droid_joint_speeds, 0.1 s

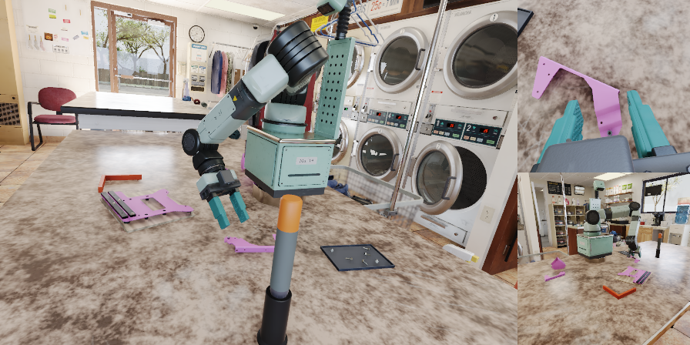R joints -66 76 -48 125 -68 -93 8, 269 254 63, -24 67 -70, 94 34 0, 50. Camera 500 835 371, -42 -86 -28, -91 41 10

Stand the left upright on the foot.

[0.07, 0.14, 0.13, -0.11, 0.11, 0.05, -0.05, 0.47]
